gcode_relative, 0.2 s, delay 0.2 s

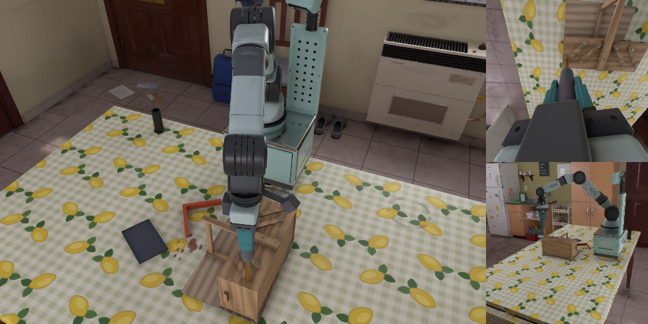R 533 158 1086, -1 0 -100, -96 -26 0, 31. Camera 1009 379 1735, -69 -33 -64, -42 91 -2

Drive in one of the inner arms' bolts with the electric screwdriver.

G91 G1 X0.0 Y1.0 Z7.2 A0.0 B0.0 C0.0 S18.0
